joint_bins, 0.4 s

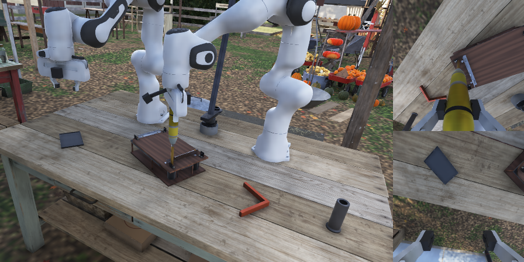R joints -17 -6 12 130 1 56 -21, 560 -401 305, 0 0 -100, -26 97 0, 70. L joints 32 1 1 125 0 54 -13, 508 69 283, 0 0 -100, -72 -70 -1, 33. Camera 1263 511 648, -82 -38 -43, -45 89 8

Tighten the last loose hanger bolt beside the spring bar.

128 128 128 128 128 128 128 224 128 129 128 128 128 127 128 0
